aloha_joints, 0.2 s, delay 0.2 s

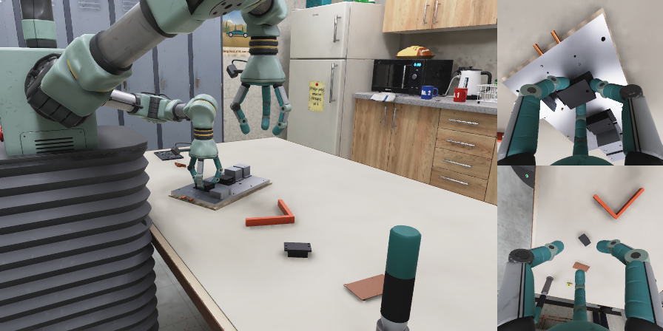R joints 139 53 -126 113 -95 103 -151, 416 -301 284, 0 0 -100, 98 -19 0, 58, tips 0 -37 147, 32 19 147, -32 19 146. L joints 70 25 -80 109 -147 121 154, 435 79 39, -2 1 -100, -41 91 2, 38, tips 0 26 146, 25 -13 146, -24 -12 146. Torso joints 297. Base. Camera -10 -979 421, 48 83 -27, 87 -50 1
[1.229, 0.443, -1.394, 1.908, -2.566, 2.107, 2.691, 0.27, 0.000, 0.026, 0.146, 0.025, -0.013, 0.146, -0.024, -0.012, 0.146, 2.434, 0.927, -2.204, 1.973, -1.656, 1.797, -2.639, 0.41, 0.000, -0.037, 0.147, 0.032, 0.019, 0.147, -0.032, 0.019, 0.146, 0.297, 0.000, 0.000, 0.000]

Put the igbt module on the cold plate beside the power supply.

[1.227, 0.438, -1.404, 1.906, -2.576, 2.107, 2.695, 0.17, 0.000, 0.013, 0.141, 0.008, -0.004, 0.139, -0.007, -0.004, 0.138, 2.434, 0.927, -2.203, 1.974, -1.655, 1.797, -2.639, 0.41, 0.000, -0.036, 0.147, 0.032, 0.018, 0.147, -0.033, 0.019, 0.146, 0.297, 0.000, 0.000, 0.000]
